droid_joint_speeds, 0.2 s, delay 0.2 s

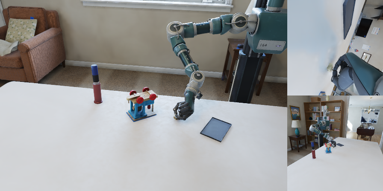R joints 23 81 -59 110 -7 -47 26, 494 -468 21, 35 -79 -51, 86 48 -15, 0, tips 18 40 106, 20 53 108, 7 45 62, -10 43 56, -22 41 51. Torso joints 633. Base. Camera 1396 -486 662, -85 -13 -51, -15 99 1

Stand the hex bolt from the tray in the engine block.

[-0.02, -0.01, 0.00, 0.00, -0.07, 0.00, 0.04, 1.00, 0.000, 0.000, 0.000, 0.000, 0.000, 0.000, 0.000, 0.000, 0.000, 0.000, 0.000, 0.000, 0.000, 0.000, 0.000, 0.000, 0.000, 0.000, 0.00]
